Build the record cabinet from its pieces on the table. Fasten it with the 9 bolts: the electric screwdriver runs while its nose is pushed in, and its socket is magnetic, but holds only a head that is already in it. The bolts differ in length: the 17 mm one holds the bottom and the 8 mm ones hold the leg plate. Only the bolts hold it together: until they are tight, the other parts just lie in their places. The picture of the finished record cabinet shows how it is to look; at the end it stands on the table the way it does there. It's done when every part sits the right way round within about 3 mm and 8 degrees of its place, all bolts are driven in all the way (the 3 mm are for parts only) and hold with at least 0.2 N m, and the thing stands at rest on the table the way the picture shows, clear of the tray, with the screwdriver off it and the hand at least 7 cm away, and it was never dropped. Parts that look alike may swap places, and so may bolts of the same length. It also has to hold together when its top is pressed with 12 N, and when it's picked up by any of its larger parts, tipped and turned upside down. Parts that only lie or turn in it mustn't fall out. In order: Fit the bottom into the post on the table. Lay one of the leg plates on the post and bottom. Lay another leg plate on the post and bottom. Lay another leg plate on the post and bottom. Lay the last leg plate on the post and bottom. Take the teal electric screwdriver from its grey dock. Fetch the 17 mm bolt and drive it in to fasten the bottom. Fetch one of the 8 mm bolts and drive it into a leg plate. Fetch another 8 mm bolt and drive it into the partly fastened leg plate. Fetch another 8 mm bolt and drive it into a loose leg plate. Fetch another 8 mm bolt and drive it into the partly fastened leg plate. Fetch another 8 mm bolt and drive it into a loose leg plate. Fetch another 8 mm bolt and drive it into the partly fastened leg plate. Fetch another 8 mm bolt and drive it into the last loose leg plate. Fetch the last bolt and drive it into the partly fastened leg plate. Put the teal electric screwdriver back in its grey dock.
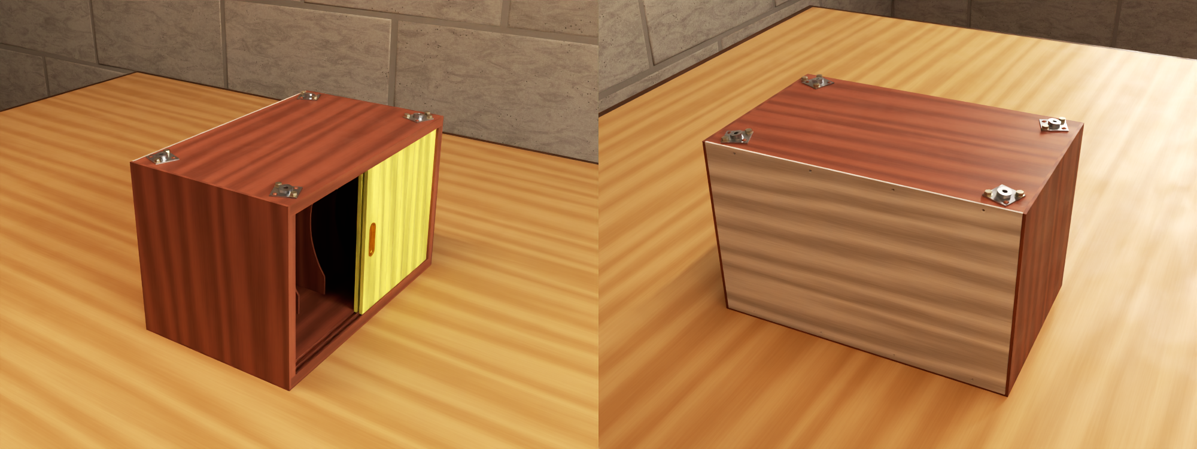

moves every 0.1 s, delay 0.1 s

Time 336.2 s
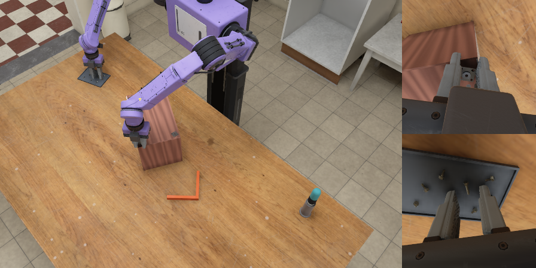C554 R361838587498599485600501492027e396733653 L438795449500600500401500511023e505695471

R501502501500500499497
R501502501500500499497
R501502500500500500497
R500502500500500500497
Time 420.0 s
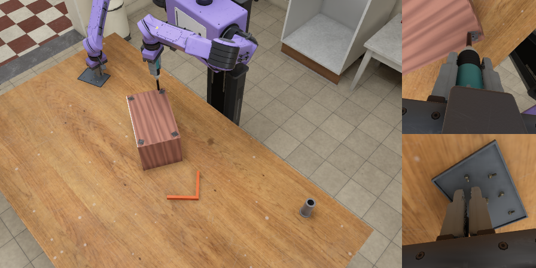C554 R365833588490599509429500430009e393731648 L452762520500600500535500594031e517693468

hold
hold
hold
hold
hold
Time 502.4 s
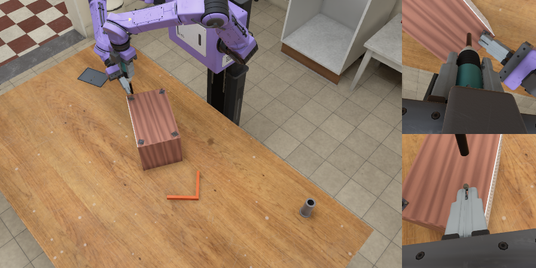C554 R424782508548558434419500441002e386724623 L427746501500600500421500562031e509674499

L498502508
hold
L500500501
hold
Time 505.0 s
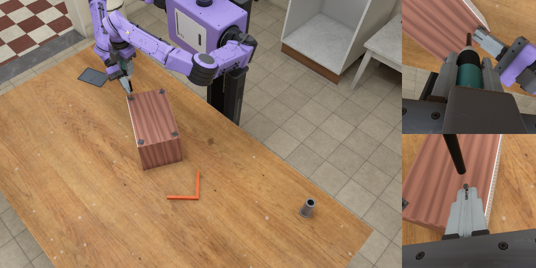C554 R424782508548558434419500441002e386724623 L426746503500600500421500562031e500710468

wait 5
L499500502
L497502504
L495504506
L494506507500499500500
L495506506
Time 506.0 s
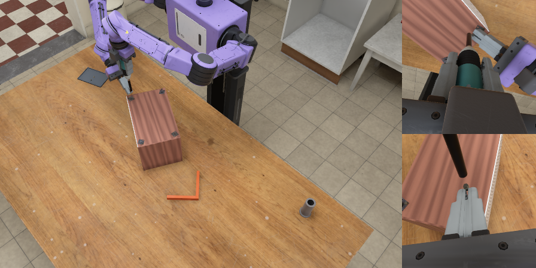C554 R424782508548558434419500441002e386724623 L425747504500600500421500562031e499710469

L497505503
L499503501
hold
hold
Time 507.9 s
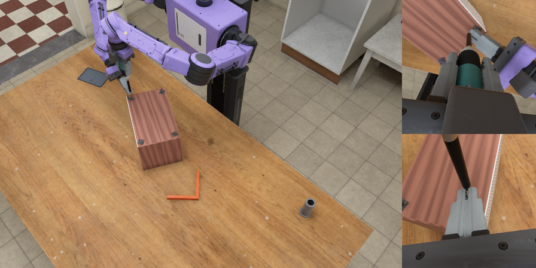C554 R424782508548558434419500441002e386724622 L424749506500600500423500564031e498711469

L500500501500537500500
L500500501500542500500
L500500500500544500500
L500500501500544500500
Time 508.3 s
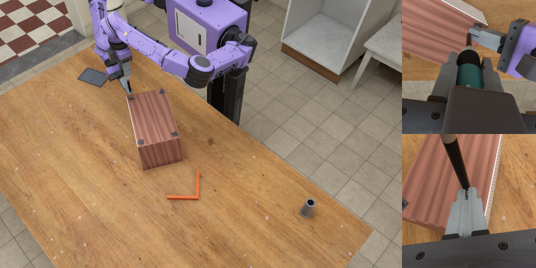C554 R424782508548558435419500441002e386724622 L424749506500600500457500590031e497715469

L500500500500544500500
L500500500500544500500
L501500500500544500500
L500500500500543500500
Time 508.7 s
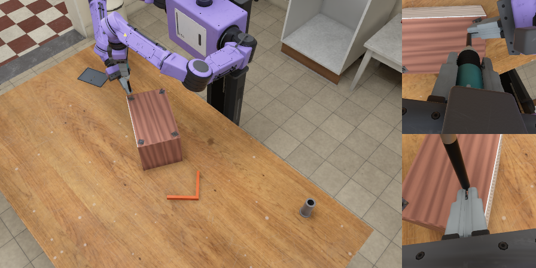C554 R424782508548558434419500441002e386724622 L424749506500600500500500600031e496718469

L501499500500532500500
hold
hold
hold
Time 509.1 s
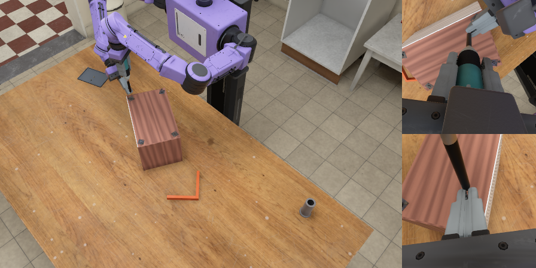C554 R424782508548558434419500441002e386724623 L424749506500600501533500594031e495721469

hold
hold
L501499501499500500500
hold
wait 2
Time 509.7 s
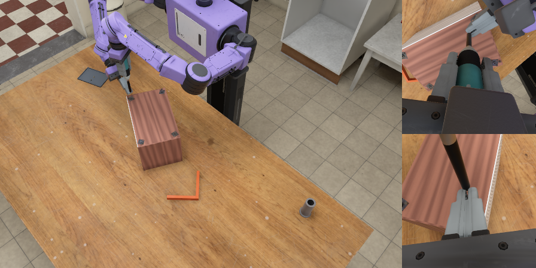C554 R424782508548558434419500441002e386724623 L424749506499600500534500594031e495721469

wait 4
L501500499
L501501499
hold
L500501499500497499500
L500501500499484499500
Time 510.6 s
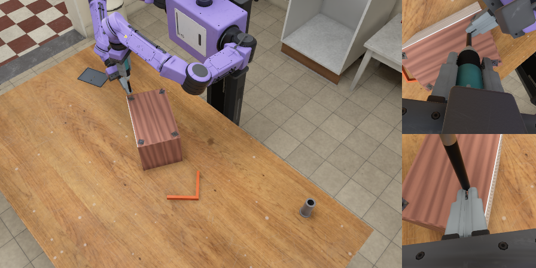C554 R424782508548558434419500441002e386724622 L424750506499600500534500594031e495721468

L500501500499470499500
L501500500499460500500
L501500499500456500500
L501500499500454500500
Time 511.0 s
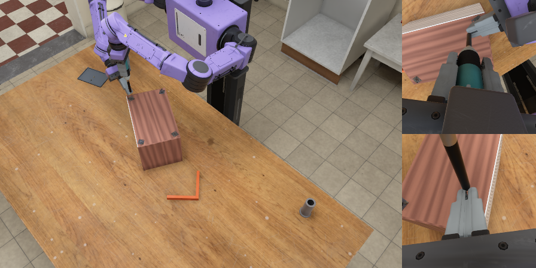C554 R424783508548558434419500441001e386724622 L424750506500600500508500600031e496717469

L500500499500454499500
L500500500499454499500
L501500500499454500500
L501500500499454500500
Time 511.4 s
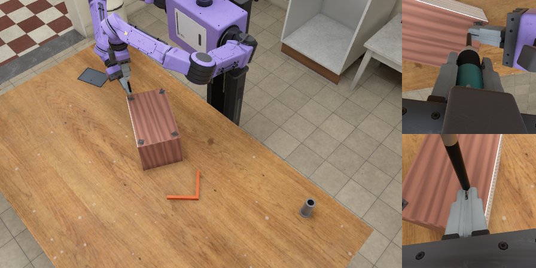C554 R424783507548558435419500441002e386724622 L424750506500600500452500588031e499707471

L501499499500454500500
L501499499500454500500
L501500500499457500500
L501500500499470500500
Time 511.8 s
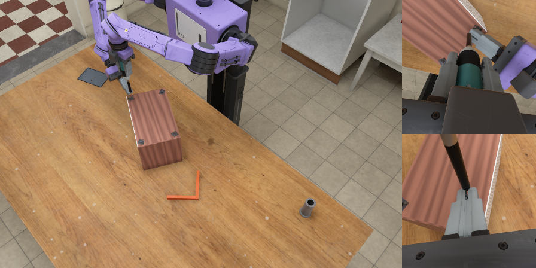C554 R424782507548558434419500441002e386724622 L424750506500600500415500552031e502699474

hold
hold
hold
L500500500
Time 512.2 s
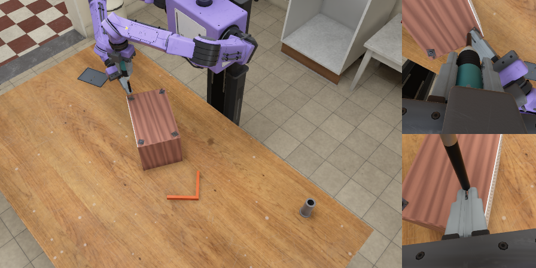C554 R424782508548558434419500441002e386724622 L424750506500600500406500534031e503697475

L500500500e512441554
hold
hold
hold
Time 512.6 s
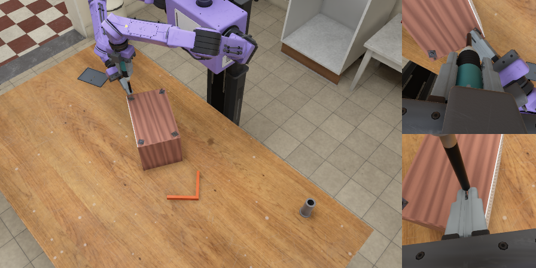C554 R424783507548559435420500440002e386724622 L424751506500600499407501536031e504687483

hold
hold
hold
hold
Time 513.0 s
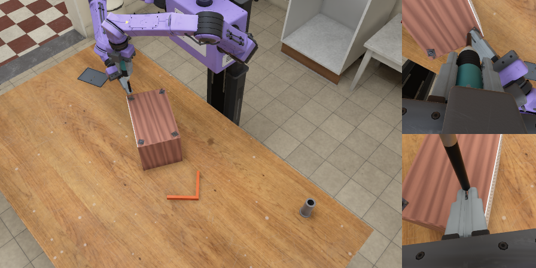C554 R424783507548559435419500441002e386724622 L424750506500600500406500534031e506682488

L499499504497500498500
L497500505494500496500
L493501507491500493500
L492502509489500492500
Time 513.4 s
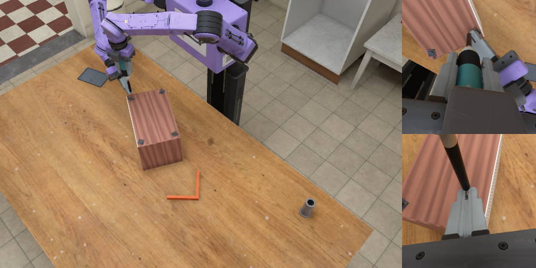C554 R424782508548558434419500441002e386724622 L424750506501600498406502534031e504682490

L494502509490500494500
L497501506
L502500499500500501500
L506499491507500505500
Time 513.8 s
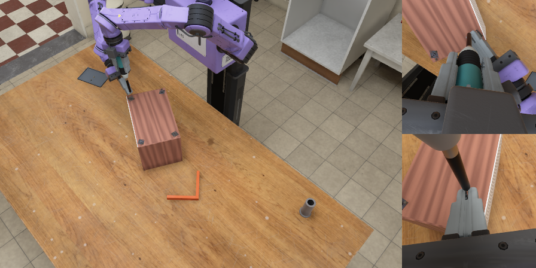C554 R423783508548558434419500441002e386724622 L421750510509599487407513533031e498682498

L509499487511500508500
L511500485513500510500
L511501485514500510500
L510502486514500510500
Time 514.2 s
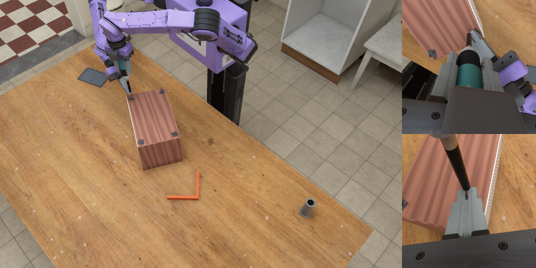C554 R424783507548558434419500441002e386724622 L424750506500600500406500534031e507682487

L508503489511500508500
L505502493
L502501499500499501500
L497499505494500497500
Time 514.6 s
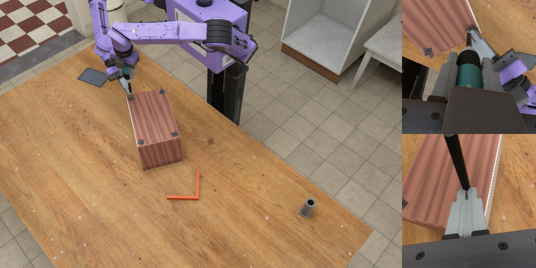C554 R424783507548559435419500441002e386724622 L426750502491599512407488534031e513683480

L494499510490500494500
L492499510489500492500
L493500509490500493500
hold
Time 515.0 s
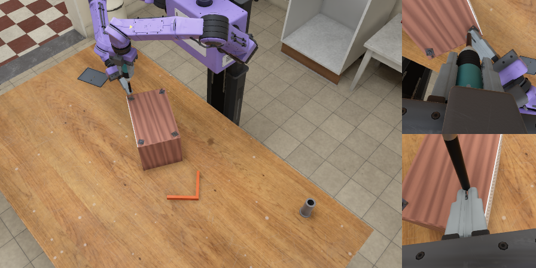C554 R424783508548559435419500441002e386724622 L425750504496600505406495534031e509682486

hold
hold
hold
hold
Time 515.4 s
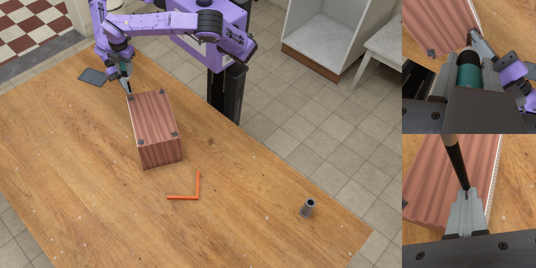C554 R424783507548559435419500441002e386724622 L424750506500600500406500534031e506681489

hold
hold
hold
hold
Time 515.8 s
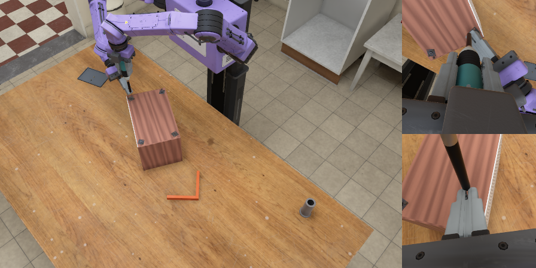C554 R424783507548559435419500441002e386724622 L424750506500600500406500534031e506681489

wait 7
L500500500
L500500500499508500500
L500499500499522500500
L500500499500535500500
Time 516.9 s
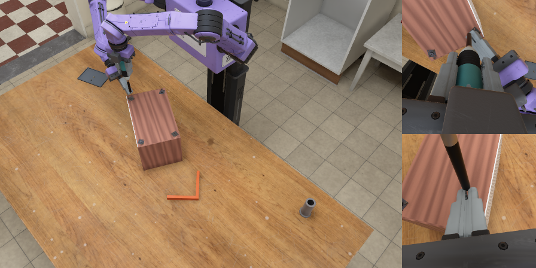C554 R424782507548559434419500441002e386724622 L424750506500600500407500538031e505681489

L500500499500542500500
L500500499500544500500
L500500500499544500500
L500500501499544500500
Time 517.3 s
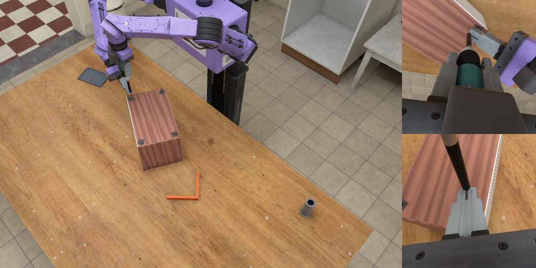C554 R424782507548558434419500441001e386724622 L424750506500600500434500575031e505684485

L500500501499544500500
L500500499500544500500
L500500499500544500500
L500500499500535500500
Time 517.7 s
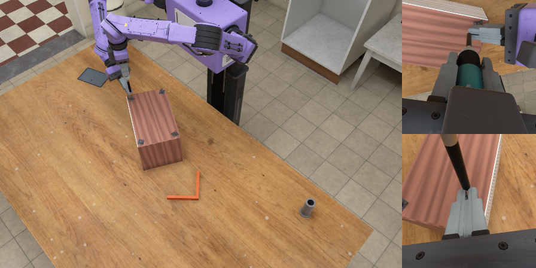C554 R424782507548558434419500441001e386724622 L424750506500600501484499599031e504689480

L501500500499522500500
hold
hold
hold
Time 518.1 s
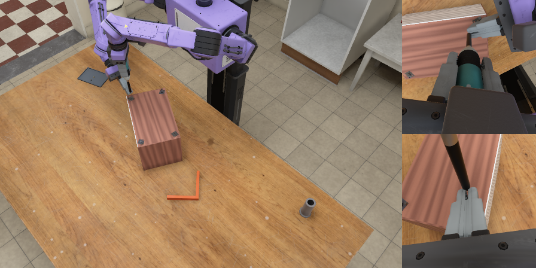C554 R424782507548558434419500441002e386724622 L424750506500600500503500600031e504691479

hold
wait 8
L498500502496500498500
L496500505493500496500
L494501508490500494500
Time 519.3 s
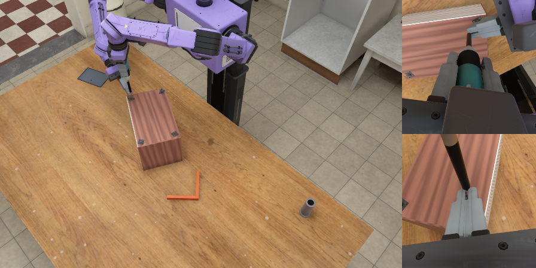C554 R424782507548558434419500441002e386724622 L424750506501600500503500600031e503691480

L493502511488500493500
L494502508490500494500
L497501504494500497500
L503500497501500502500
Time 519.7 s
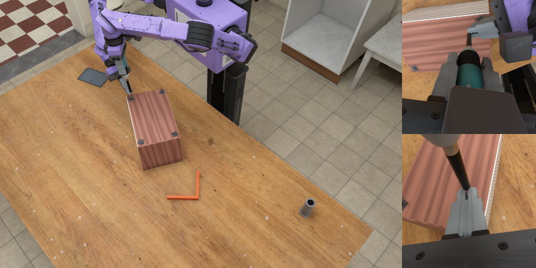C554 R424783508548558434419500441002e386724622 L422750509508599489503510599031e497689488

L507499490507500506500
L510499485512500509500
L511500484514500510500
L511502484514500510500
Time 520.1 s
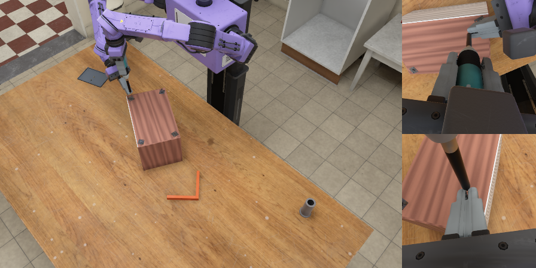C554 R424783507548558434419500441002e386724622 L423750507502600497503503600031e503690480

L510503486513500510500
L508503489510500508500
hold
L501500500498500500500
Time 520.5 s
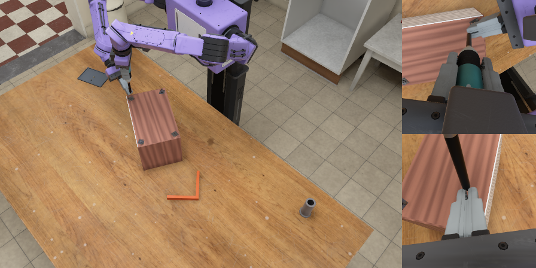C554 R424783507548559435419500441002e386724622 L426751503492599512504488599031e512693471

L496499506493500496500
L494499510489500494500
L492500511488500493500
L494501508491500494500
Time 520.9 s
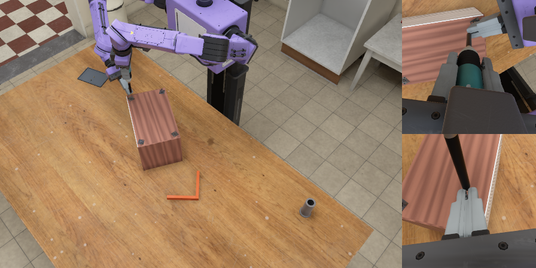C554 R424783507548559435419500441002e386724622 L425750504496600506503494600031e507690477

L497501503
hold
hold
hold
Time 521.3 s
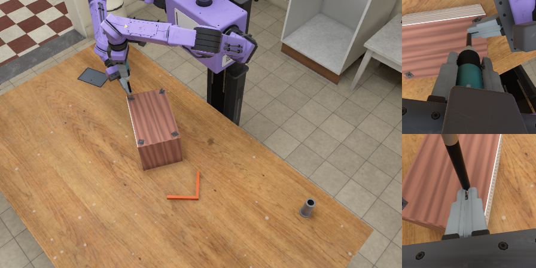C554 R424783508548559434419500441002e386724622 L424750506500600501503499600031e504690480

hold
L500500500
hold
hold
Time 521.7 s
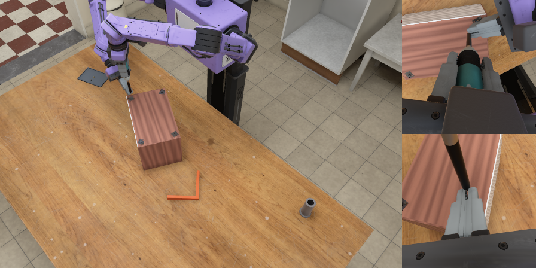C554 R424783507548559434419500441002e386724622 L424750506500600501503499600031e504690480

hold
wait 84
L500499499
L500498499
L500497499
